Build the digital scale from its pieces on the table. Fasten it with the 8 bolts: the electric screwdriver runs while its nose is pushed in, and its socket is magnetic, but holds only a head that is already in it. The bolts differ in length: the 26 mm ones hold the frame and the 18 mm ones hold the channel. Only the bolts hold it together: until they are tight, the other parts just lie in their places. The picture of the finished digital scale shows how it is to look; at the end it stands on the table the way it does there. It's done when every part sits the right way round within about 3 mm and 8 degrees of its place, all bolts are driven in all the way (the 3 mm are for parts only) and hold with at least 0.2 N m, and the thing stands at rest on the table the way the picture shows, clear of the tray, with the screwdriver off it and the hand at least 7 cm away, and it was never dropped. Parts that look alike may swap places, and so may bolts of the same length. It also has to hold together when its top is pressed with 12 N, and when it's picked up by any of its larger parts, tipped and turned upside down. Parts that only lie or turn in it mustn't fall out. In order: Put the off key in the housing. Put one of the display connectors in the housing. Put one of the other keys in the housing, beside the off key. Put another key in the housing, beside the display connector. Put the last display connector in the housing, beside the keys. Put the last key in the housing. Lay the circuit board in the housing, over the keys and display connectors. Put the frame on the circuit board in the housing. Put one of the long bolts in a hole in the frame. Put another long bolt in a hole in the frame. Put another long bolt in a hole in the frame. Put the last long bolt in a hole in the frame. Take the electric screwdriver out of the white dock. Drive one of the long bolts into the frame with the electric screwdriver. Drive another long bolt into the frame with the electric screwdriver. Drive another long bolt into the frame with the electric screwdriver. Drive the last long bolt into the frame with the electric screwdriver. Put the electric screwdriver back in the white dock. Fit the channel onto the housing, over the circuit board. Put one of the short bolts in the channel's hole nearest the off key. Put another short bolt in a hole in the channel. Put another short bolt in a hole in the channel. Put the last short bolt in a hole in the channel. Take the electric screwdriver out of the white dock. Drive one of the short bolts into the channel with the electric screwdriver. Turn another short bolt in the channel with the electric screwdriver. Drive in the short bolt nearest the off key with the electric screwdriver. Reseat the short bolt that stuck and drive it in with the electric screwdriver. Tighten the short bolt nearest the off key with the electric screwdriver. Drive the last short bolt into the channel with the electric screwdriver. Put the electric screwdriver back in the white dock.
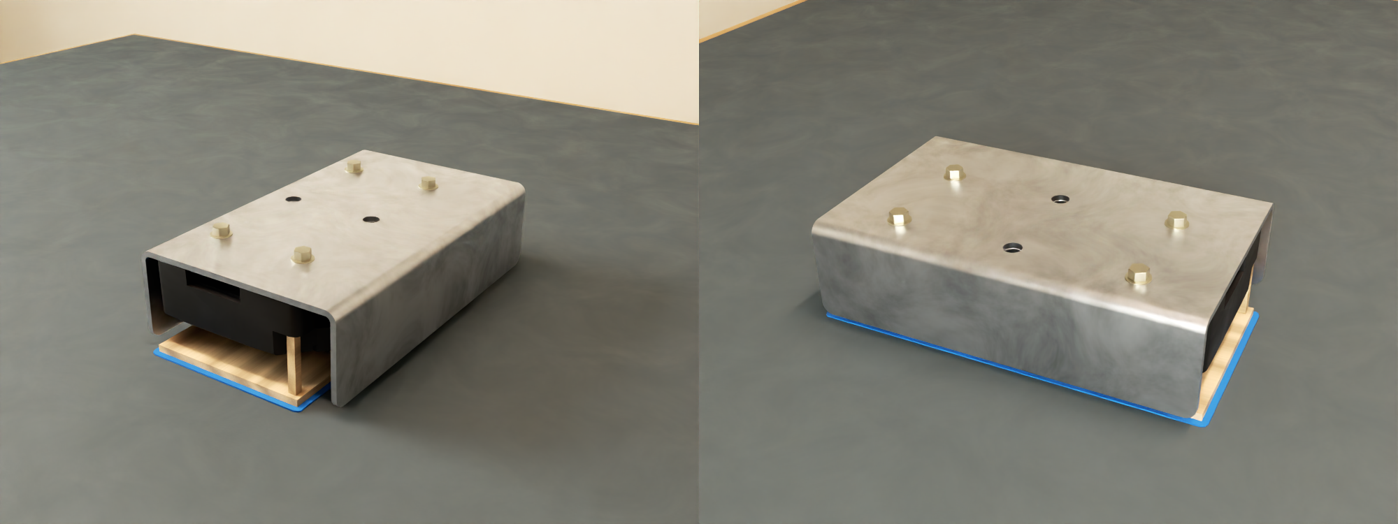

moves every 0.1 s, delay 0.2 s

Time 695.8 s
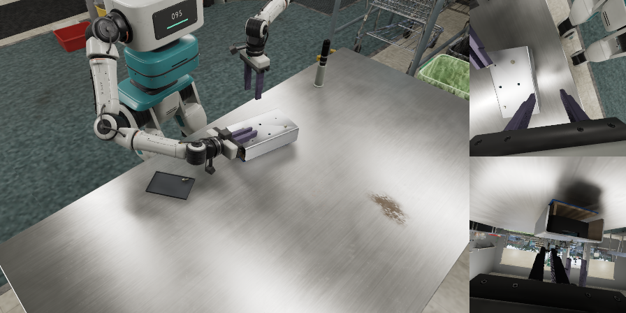C545 R520719502570523567431501572014e402697480 L520710549501600499448501585064e548639619

R500504500
R500501500500500500500
hold
hold
hold
